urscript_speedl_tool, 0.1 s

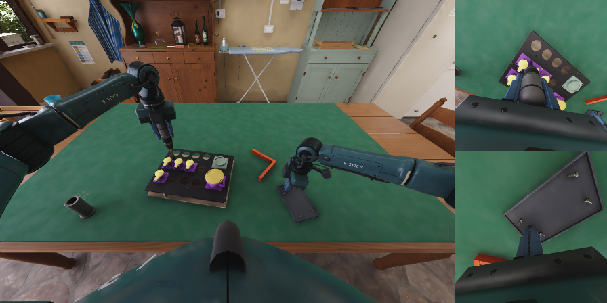R 240 527 337, -5 100 0, -13 0 -99, 2. L -231 347 447, 0 100 1, 97 0 26, 35. Base. Head 0 44. Camera 542, 0 70 72, 100 0 0

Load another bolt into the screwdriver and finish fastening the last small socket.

speedl(in_tool([0.000, 0.000, 0.000, 0.00, 0.00, 0.00]), a=5) # right
rq_move(255) # right
speedl(in_tool([0.001, 0.000, 0.008, 0.00, 0.00, 0.00]), a=5) # left
rq_move(196) # left
set_base([0.000, 0.000, 0.00])
set_head([0.00, 0.00])
